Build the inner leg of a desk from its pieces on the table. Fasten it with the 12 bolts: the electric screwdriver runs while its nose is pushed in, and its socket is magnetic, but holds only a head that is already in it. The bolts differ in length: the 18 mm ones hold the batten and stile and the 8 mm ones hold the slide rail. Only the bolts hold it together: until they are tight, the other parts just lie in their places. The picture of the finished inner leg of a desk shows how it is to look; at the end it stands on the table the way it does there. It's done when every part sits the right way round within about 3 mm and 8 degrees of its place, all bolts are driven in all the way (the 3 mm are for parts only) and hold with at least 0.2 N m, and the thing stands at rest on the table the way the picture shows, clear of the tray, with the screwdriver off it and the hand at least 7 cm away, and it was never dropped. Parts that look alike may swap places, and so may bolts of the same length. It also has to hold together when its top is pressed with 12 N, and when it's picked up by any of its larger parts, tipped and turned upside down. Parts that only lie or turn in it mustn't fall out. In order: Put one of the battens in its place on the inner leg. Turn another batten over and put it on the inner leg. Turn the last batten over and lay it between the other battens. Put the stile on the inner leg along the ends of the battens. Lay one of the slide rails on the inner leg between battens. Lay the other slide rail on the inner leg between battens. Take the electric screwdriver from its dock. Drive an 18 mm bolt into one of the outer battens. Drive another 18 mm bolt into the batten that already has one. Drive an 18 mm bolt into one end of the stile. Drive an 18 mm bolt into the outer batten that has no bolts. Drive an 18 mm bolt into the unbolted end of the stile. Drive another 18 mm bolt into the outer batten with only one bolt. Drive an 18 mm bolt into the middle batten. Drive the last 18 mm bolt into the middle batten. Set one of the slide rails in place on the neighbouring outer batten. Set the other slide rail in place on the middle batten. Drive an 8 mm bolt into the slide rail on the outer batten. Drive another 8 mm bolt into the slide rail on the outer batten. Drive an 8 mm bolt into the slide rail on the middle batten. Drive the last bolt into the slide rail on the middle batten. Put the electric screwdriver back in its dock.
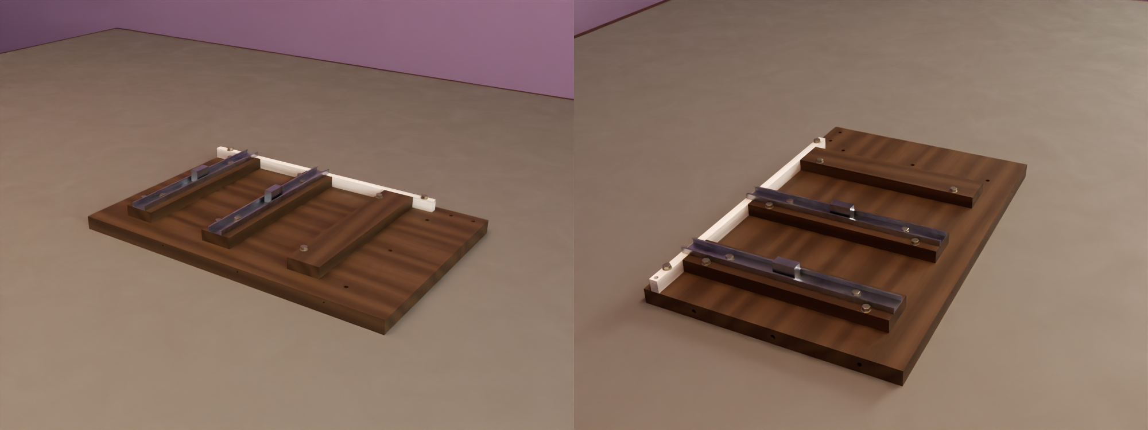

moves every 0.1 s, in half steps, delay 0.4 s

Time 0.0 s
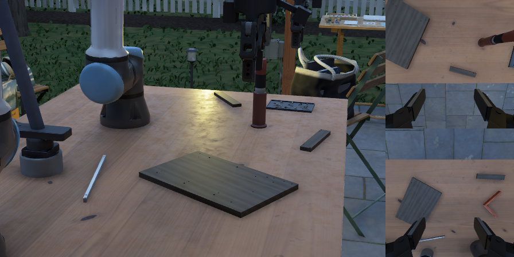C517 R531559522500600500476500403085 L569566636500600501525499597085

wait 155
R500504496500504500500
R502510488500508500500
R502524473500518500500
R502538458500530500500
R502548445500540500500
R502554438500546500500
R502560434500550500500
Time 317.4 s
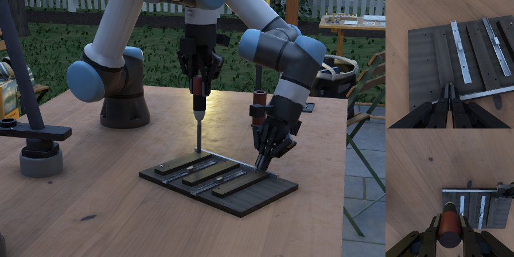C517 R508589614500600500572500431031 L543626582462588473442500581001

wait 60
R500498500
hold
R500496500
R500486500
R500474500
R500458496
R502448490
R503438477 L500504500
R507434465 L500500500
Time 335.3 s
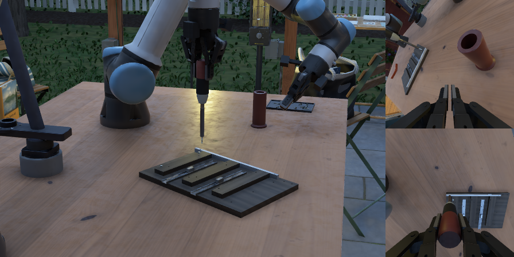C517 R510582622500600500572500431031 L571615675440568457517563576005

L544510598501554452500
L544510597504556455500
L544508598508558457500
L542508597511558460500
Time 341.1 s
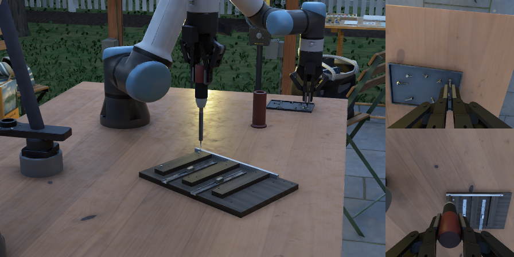C517 R509584621500600500572500431031 L598629738499600500599501483005

R500502500 L501500508
R500502500
L500500500
hold
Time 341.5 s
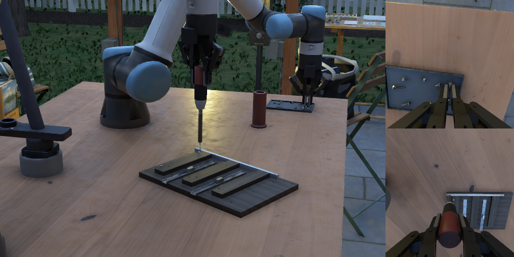C517 R509585621500600500572500431031 L598631739499600500599501483005

L499500498
hold
hold
hold
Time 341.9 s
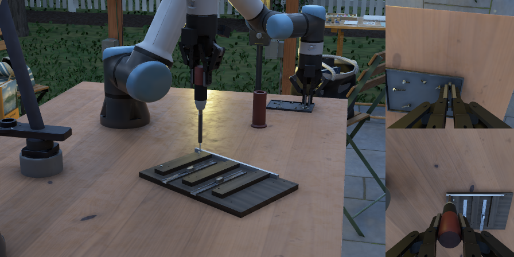C517 R509585621500600500572500431031 L598632740499600500599501483005

hold
hold
hold
hold
L500502500
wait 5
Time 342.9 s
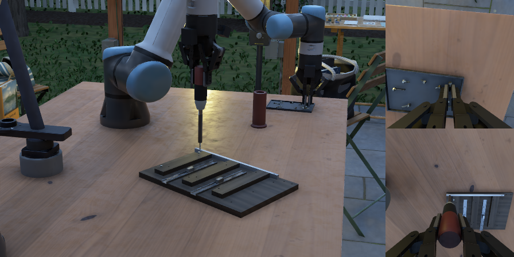C517 R509585621500600500572500431031 L598632740499600500599501483005

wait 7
R500498500
R499496498
hold
hold
R502500499
R502502499
hold
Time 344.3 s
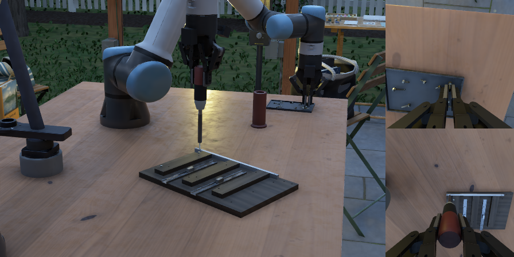C517 R509585621500600500572500431031 L598632740499600500599501483005

R500502500
hold
hold
hold
hold
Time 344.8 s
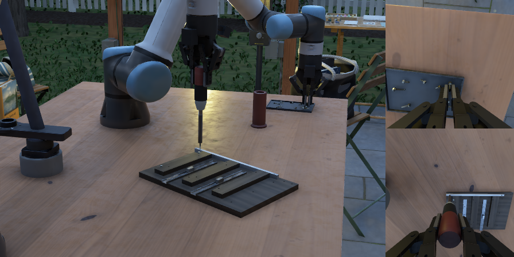C517 R509585621500600500572500431031 L598632740499600500599501483005

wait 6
R500500500
R500502500
R500504500
R500506500
R500506500
R500506500
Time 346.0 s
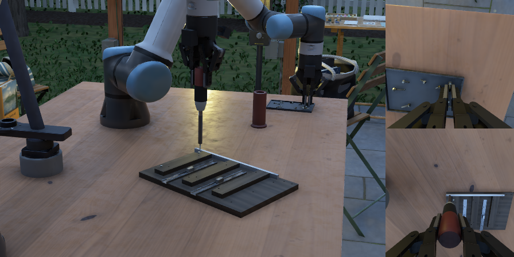C517 R509586621500600500572500431031 L598632740499600500599501483005

R500504500
R499504498
hold
hold
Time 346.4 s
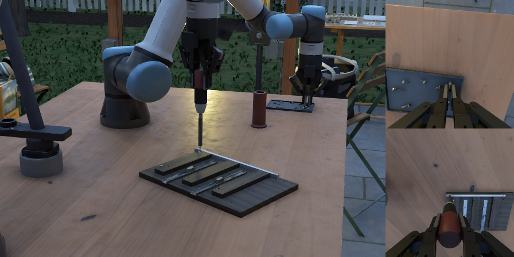C517 R509587621500600500572500431031 L598632740499600500599501483005

hold
hold
hold
hold
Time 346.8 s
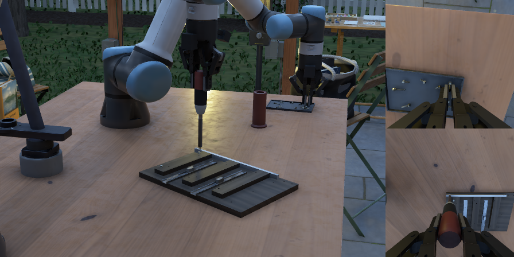C517 R509588621500600501572501431031 L598632740499600500599501483005

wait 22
L500500500500500500495
R500504500
R501506502
R501510502
R500514500
hold
R500510500
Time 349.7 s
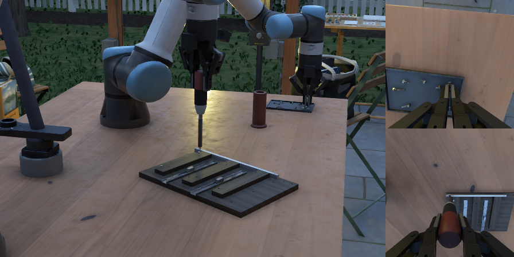C517 R509588621500600500572500431031 L598632740499600500599501483002

L500498500
L500496500
L500484500
R498510501 L502470499
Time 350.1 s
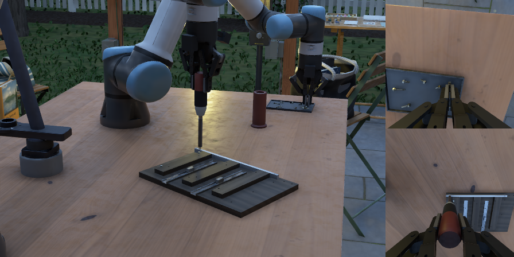C517 R509589621500600500572500431031 L598632740499600500599501483002

L499456492500498500500
R500510500 L490450482499492503500
L479460461496480506500
R500510500 L469474437494468511500
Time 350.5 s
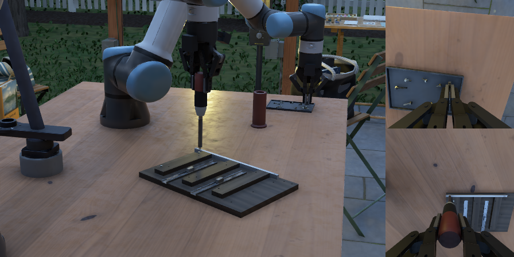C517 R509589621500600500572500431031 L598629740499600500599501483002

L459488420493462514500
R497510499 L454492409494458516500
L455498404494456518500
R500510500 L455498404493454520500
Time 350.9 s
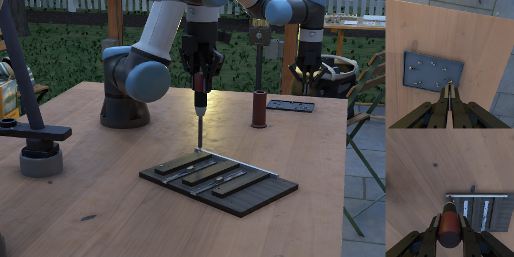C517 R509589621500600500572500431031 L595620733497600498600503494002

L455496404495454519500
R500510500 L455494404496456521500
L455494404498456520500
L453498405499456522500
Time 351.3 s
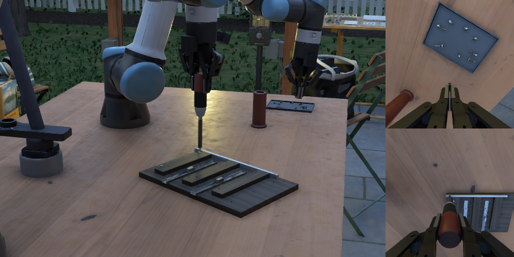C517 R509589621500600500572500431031 L585619713487599492596514525002

R500510500 L454496407501456522500
L454496409501458523500
L455494406501458523500
R499510498 L455496404502458525500
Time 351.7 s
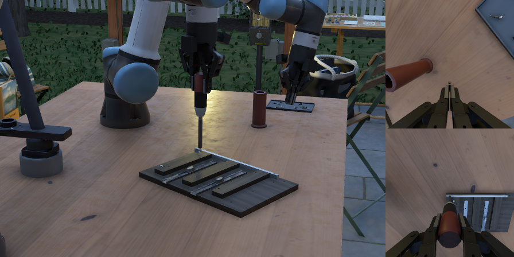C517 R509589621500600500572500431031 L575618692477596485579528555002

L455494406504458524500
L453494405505458526500
R500510500 L454492402506458528500
L454492402508460529500
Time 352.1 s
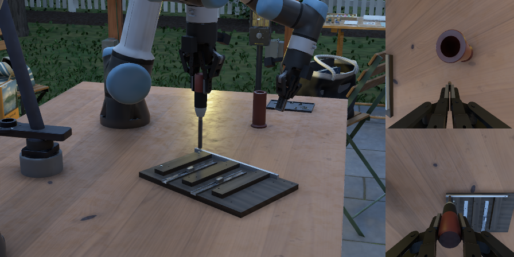C517 R509589621500600500572500431031 L566617672467592478552537577002

R500510500 L455494404508462529500
L454496407507462527500
R500510500 L454496407510462528500
L454494407511464530500
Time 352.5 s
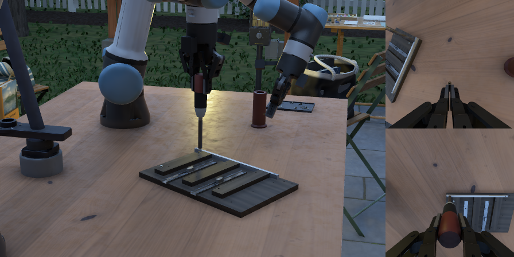C517 R509590621500600500572500431031 L556615651458586471517539590002

R500510500 L451496406512464532500
L451496406513464531500
L455496406513466531500
R498510501 L455494406514466533500
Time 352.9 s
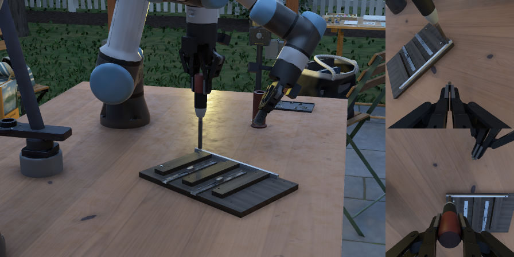C517 R509590621500600500572500431031 L546614630450579465484531594002

L460502417513472529500
R500510500 L464510431509478522500
L468522451506486513500
L471532467502494506500
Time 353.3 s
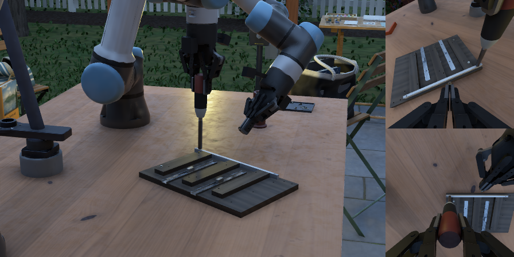C517 R509590621500600500572500431031 L535613610442570460455513588002

L475538478
R499510498 L478540483
R500510500 L480536489
L489526494
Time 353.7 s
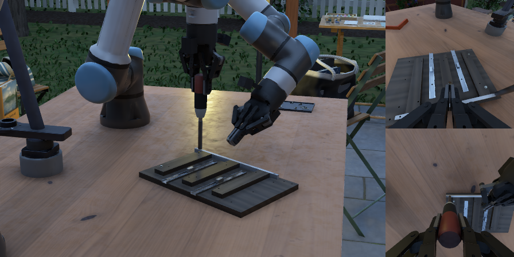C517 R509590621500600500572500431031 L527616596438565457442499582002

L497520497
L499514498
L500508500
L500506500
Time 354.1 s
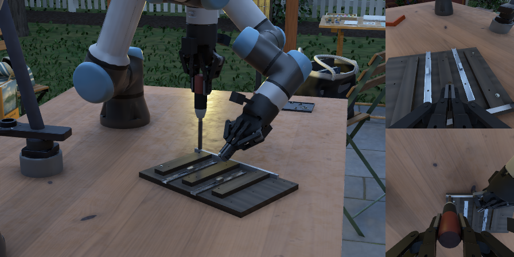C517 R509590621500600500572500431031 L523624593437565456442499582002

hold
R500508500
R500502500
R500496500
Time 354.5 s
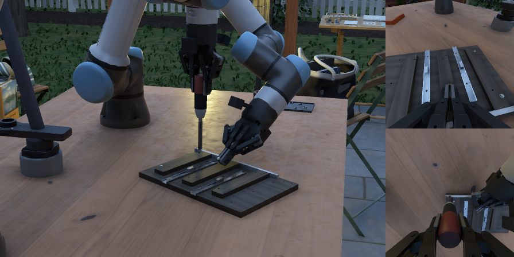C517 R509590621500600500572500431031 L523626593438564456442500581002

R500496500
R500498500
hold
hold
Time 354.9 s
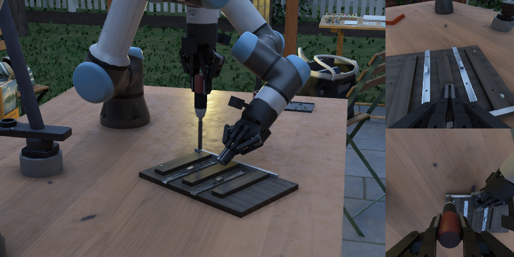C517 R509590621500600500572500431031 L523626593438564456442500581002

hold
hold
hold
hold
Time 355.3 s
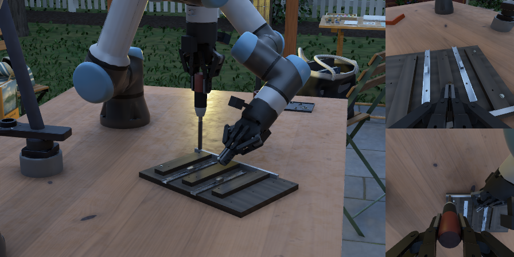C517 R509589621500600500572500431031 L523626593438564456442500581001

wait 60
R500498500
R500492500
R498480501
R499464498
R501450491
R502440480
R503428462 L502504499
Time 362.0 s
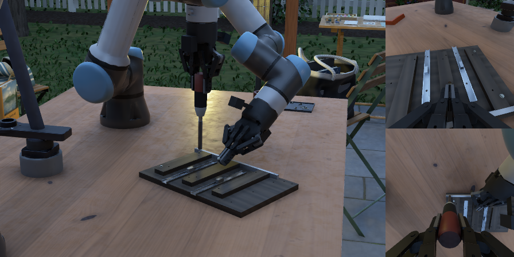C517 R509589621500600500572500431031 L523626593438564456442500581001

R509428450 L503496501
R518432451 L503486503
R519452464 L509470505
R510478483 L518456512
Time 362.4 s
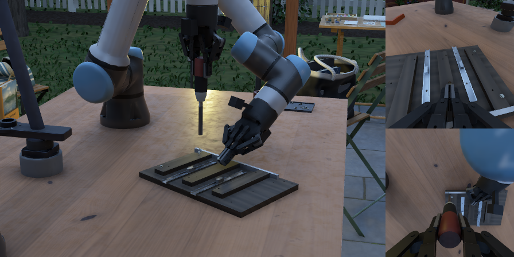C517 R509577618500600500572500431031 L523626593438564456442500581001

L530446520
L540440528
R512494503 L550440535499500503500
R536484508 L559438542
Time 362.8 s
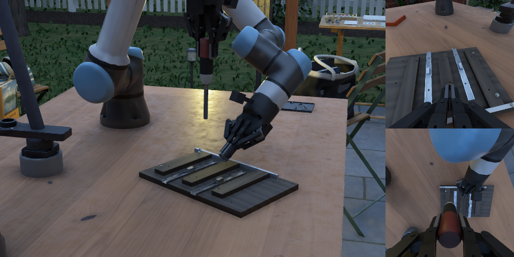C517 R513565609500600501572500431031 L524621594438565456442500581002

R560480518 L557448547497502508500
R573480528 L550466550490502517500
R579484536 L540492557480502530500
R578486540 L525520563471502543500
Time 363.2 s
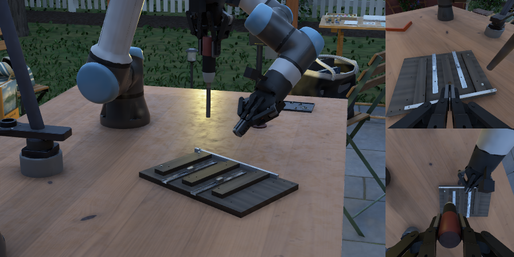C517 R515564609500600500572500431031 L534608601438565455441500581002

R573494538 L516538563467500549500
R565502531 L512544554467500549500
R548512521 L508534538475502537500
R528518514 L504524524484502524500
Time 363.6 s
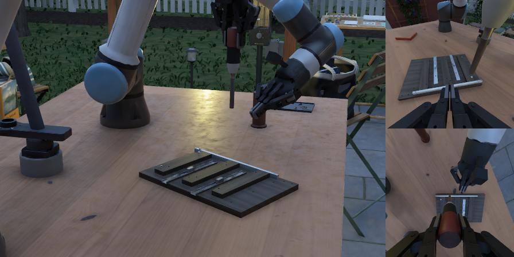C517 R530560616499600500572500431031 L543603612430550450442500581002

R512520508 L503512512492500512500
R505512502
R502506499
hold
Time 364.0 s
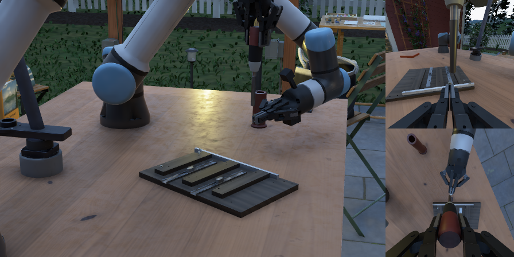C517 R542561622499600500572500431031 L545610623420516442442500581002

R498500501
hold
hold
hold
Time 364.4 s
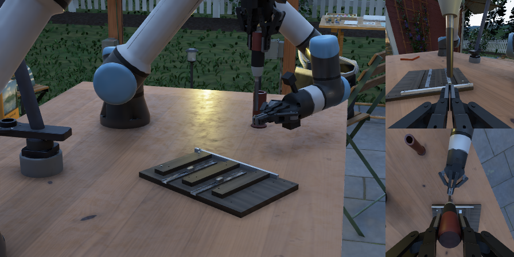C517 R544564622500600500572500431031 L546611623419512442442500581002

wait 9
R500500500
R500504500
R500508500
R499510498
R499510498
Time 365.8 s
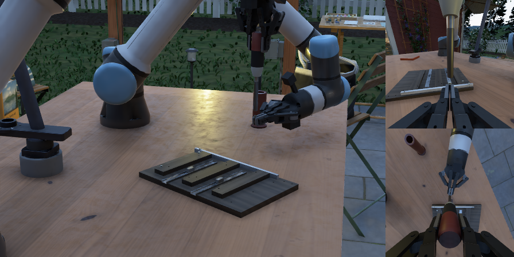C517 R543564622500600500572500431031 L545611623419512442442500581002

R502510499
R500510500
R500512500
R500514500
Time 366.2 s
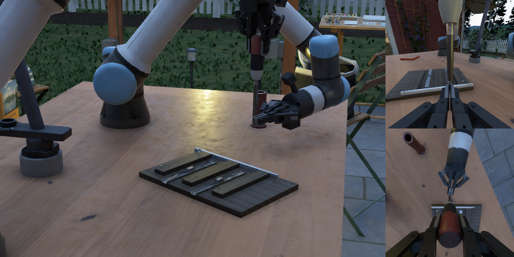C517 R543566622500600500572500431031 L545611623419512442442500581002

R500514500
hold
R500510500
hold
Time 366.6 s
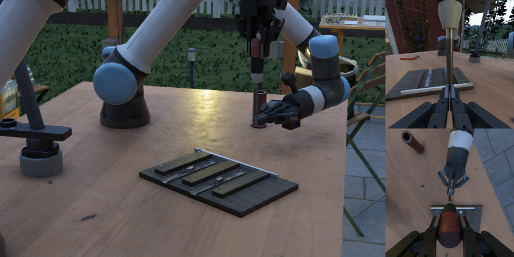C517 R543568622500600500572500431031 L546611623419513442442500581002

R500504500
R497500499
R499498498
R500498500
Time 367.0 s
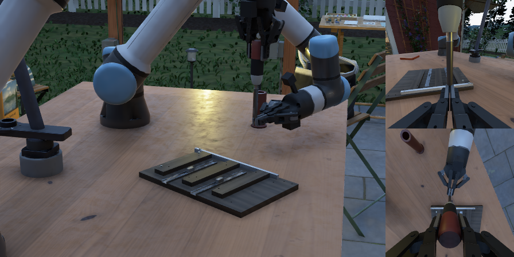C517 R543569622500600500572500431031 L545611623419513442442500581001

hold
hold
hold
hold
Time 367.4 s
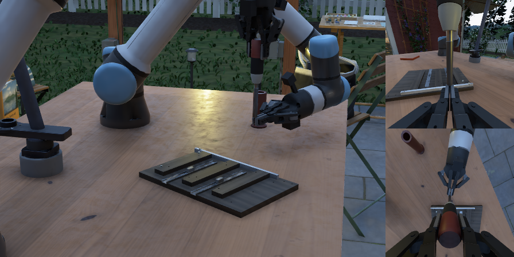C517 R543568622500600500572500431031 L545611623419513442442500581001

hold
L500500500500500500514
L500500500500500500505
R500498500
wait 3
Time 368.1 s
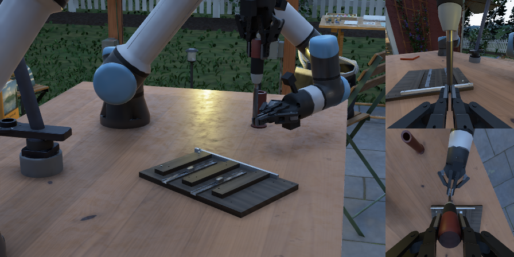C517 R543568622500600500572500431031 L545611623419512442442500581020

R500496500
R500490500
R499482498
R499478498
R500478500
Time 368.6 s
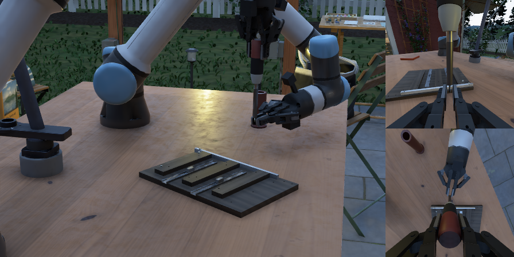C517 R543568622500600500572500431031 L545611623419512442442500581011

hold
hold
hold
R500498500
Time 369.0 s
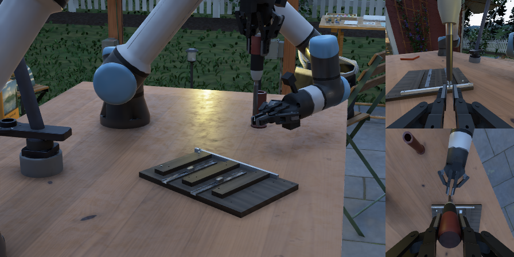C517 R543565622500600500572500431031 L545611623419512442442500581011

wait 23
L503500501
R500496500 L506498504
R499496492 L512498512
R499498478 L523500523500500496500
R500506459 L535500542500500489496
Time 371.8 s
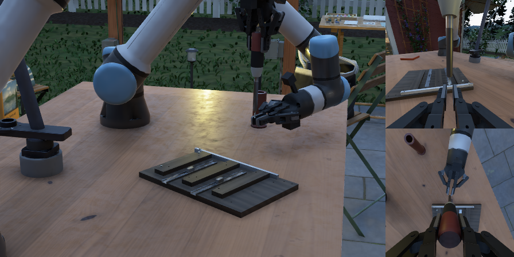C517 R543564622500600500572500431031 L545611623419512442442500581011

R497516438 L543500560500500480500
R494524420 L548502575502500469500
R492528410 L548504586502502460500
R493532407 L546506591503504455500
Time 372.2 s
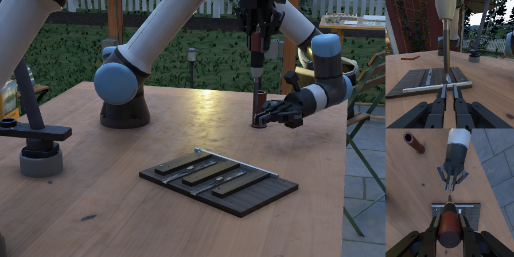C517 R543564620500600500572500431031 L548611626420513442442500581011

R494534409 L543508595504504453500
R497534421 L544506597506506452500
R498534440 L545508596507508451500
R499534461 L546510598507508451500
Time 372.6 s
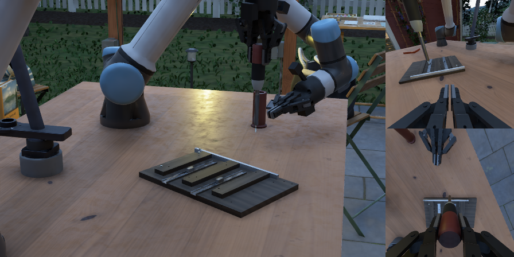C517 R542569604500600501572501431031 L558611642424531442443512581004

R499532483 L545510596508510453500
R500524496 L538510599510510452500
R500512500 L527508599509512450500
R500502500 L515506602513514449500
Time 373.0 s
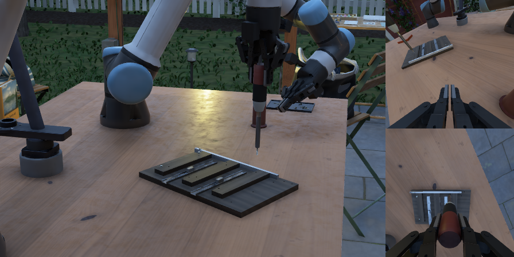C517 R542577587500600501572501431031 L568613663438557446453528584004

R500500500 L507506603515514448500
L502506601517516447500
L497504606518518446500
L496504602520518450500
